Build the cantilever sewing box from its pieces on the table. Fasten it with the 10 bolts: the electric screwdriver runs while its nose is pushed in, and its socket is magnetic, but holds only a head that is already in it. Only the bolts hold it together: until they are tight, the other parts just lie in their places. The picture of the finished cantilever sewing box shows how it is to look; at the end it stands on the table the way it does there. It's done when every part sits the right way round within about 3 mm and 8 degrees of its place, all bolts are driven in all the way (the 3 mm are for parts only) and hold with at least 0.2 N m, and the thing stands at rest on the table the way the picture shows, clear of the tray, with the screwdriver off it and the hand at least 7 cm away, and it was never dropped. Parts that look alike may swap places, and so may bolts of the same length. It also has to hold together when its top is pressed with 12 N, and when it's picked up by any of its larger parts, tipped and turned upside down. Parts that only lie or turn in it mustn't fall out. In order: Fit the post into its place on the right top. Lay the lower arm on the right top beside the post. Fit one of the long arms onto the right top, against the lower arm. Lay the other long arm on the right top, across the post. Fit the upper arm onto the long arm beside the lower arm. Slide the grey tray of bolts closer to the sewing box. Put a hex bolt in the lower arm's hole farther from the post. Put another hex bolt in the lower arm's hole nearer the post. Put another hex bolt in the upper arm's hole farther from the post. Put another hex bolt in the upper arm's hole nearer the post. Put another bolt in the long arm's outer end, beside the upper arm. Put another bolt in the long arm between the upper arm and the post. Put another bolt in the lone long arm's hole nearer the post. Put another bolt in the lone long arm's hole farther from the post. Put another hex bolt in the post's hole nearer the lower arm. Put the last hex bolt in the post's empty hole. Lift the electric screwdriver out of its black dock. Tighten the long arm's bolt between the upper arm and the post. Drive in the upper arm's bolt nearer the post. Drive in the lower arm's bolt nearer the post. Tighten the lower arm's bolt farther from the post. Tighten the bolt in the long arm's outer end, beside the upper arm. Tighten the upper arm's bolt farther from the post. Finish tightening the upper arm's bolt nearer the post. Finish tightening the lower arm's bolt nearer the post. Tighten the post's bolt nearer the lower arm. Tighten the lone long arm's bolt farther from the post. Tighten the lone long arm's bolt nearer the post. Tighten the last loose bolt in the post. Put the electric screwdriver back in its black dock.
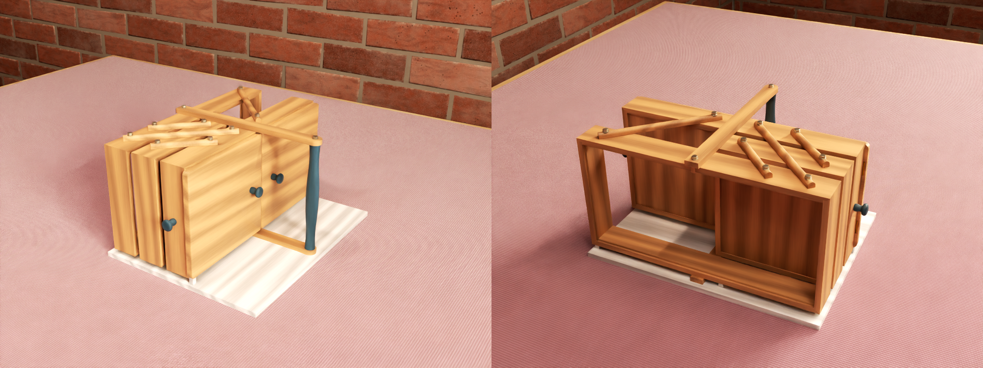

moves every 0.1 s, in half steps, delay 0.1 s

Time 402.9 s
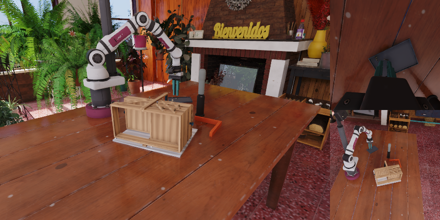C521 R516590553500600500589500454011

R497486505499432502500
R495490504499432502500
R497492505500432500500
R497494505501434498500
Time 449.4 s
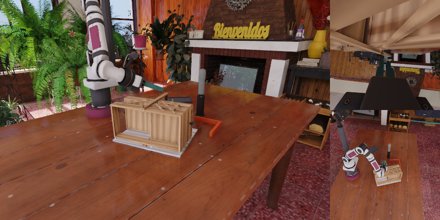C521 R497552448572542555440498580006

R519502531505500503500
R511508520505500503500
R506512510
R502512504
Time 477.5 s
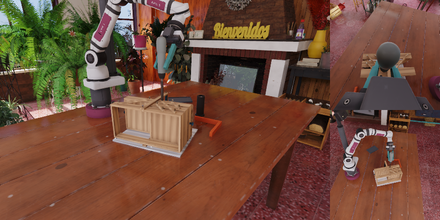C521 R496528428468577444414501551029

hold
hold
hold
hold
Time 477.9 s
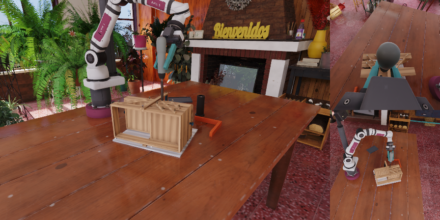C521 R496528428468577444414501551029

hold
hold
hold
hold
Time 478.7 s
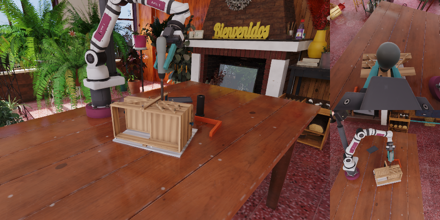C521 R496528428468577444414501551029

hold
hold
hold
hold
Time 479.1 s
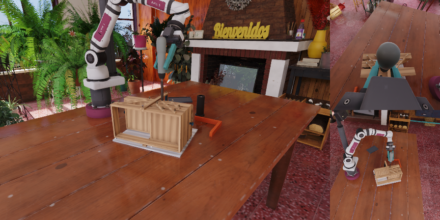C521 R496528428468577444414501551029

hold
hold
hold
hold
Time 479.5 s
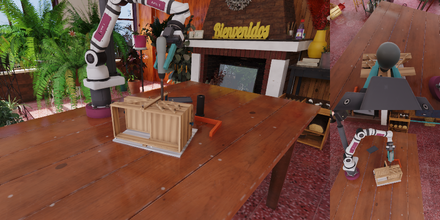C521 R496528428468577444414501551029

hold
hold
hold
hold
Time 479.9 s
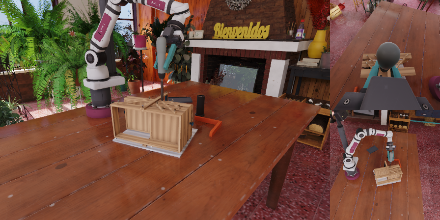C521 R496528428468577444414501551029

hold
hold
hold
hold
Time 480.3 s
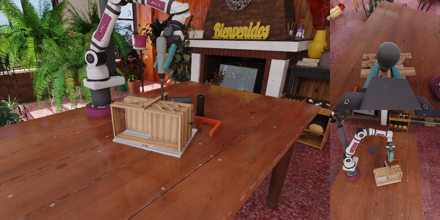C521 R496528428468577444414501551029

hold
hold
hold
hold
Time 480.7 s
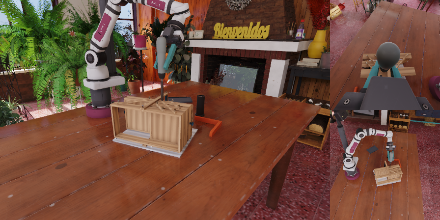C521 R496528428468577444414501551029

hold
hold
hold
hold
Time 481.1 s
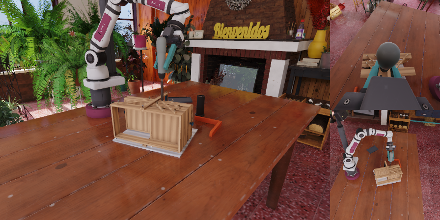C521 R496528428468577444414501551029

hold
hold
hold
hold
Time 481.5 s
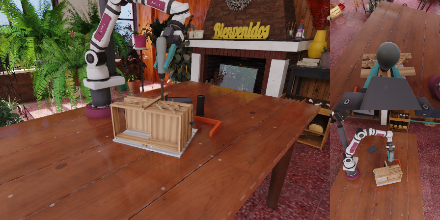C521 R496528428468577444414501551029

hold
hold
hold
hold
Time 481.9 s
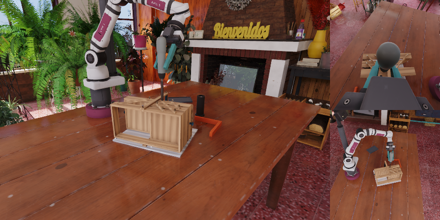C521 R496528428468577444414501551029

hold
hold
hold
hold
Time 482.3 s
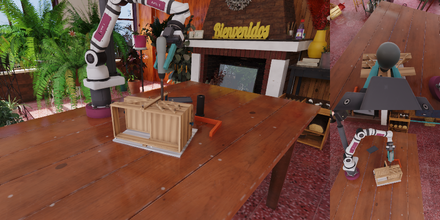C521 R496528428468577444414501551029

hold
hold
hold
R498506499
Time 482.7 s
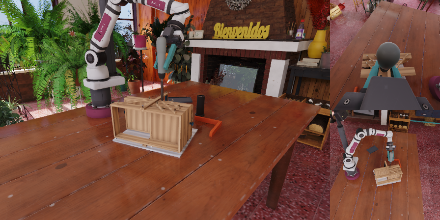C521 R496528428468577444414501551029

hold
R498486499
R500460500
R509458496
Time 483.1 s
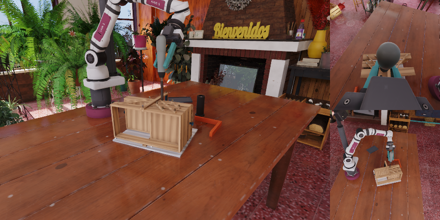C521 R496526428468577445414501551029

R524474491
R534492485
R538498482
R532500484
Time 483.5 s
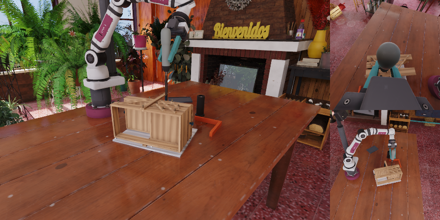C521 R501521425467577445414500552029

R525500489
R516498493
R508498498500500500500
hold
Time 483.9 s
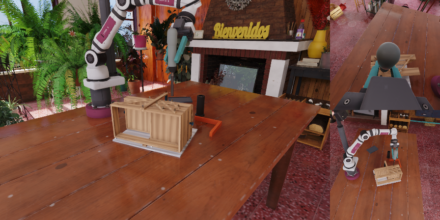C521 R506521423468577445414501551029

hold
hold
hold
hold
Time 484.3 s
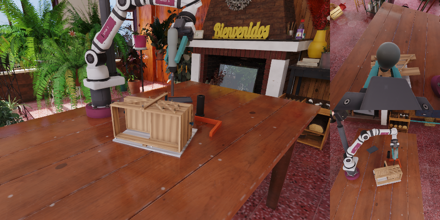C521 R506521423468577445414501552029

hold
hold
hold
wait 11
R497502501
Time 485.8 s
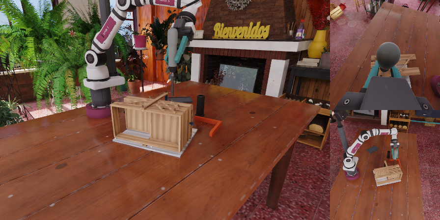C521 R506521423468577445414501552029

R497510501
R497514501
R499514502
R500510500
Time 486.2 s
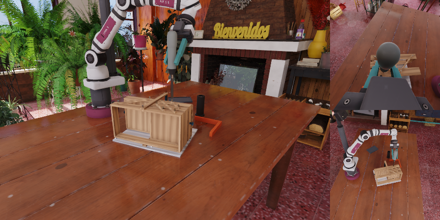C521 R506524423467577445414501552029

R502508501
R500506500
hold
hold
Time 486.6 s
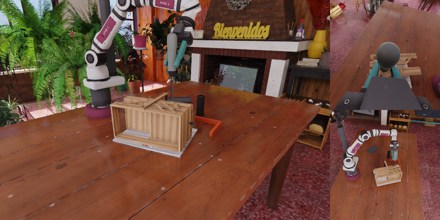C521 R506525423467577445414500552029

R501502498
R503502499
hold
hold
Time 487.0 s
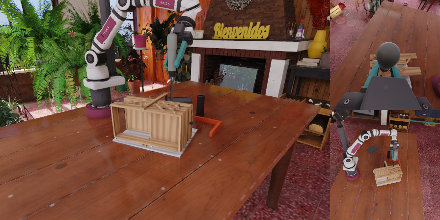C521 R506525423467577445414500552029

R501502498
hold
hold
R501506498
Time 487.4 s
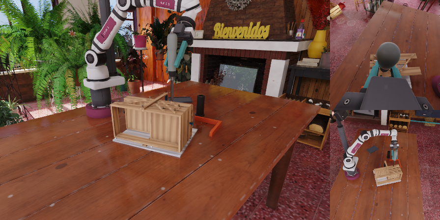C521 R506525423467577445414500552029

R501508498
hold
R503504499
hold
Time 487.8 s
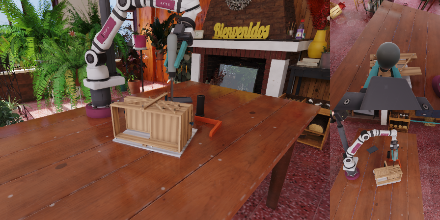C521 R506526423467577445414500552029

R501506498
hold
hold
hold
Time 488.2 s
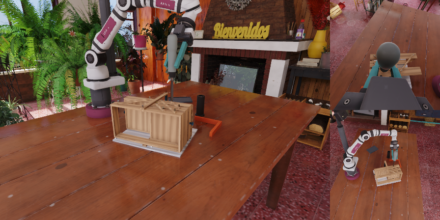C521 R506526423467577445414500552029

hold
R503506499
hold
hold
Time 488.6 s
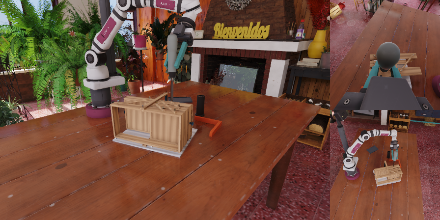C521 R506526423467577445414500552029

R501504498
hold
hold
hold
